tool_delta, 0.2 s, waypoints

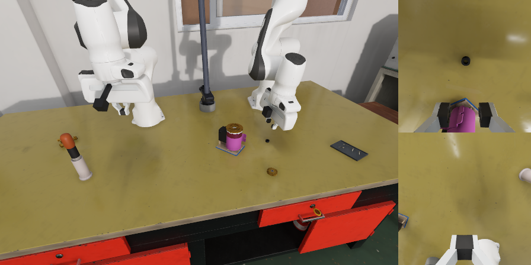R -243 271 531, 0 100 0, -99 0 10, 0. L 296 453 721, -10 99 10, 26 12 -96, 31. Camera 563, -2 56 83, 100 4 0

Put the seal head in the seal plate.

R500499499500500500501 L508497542488507510500
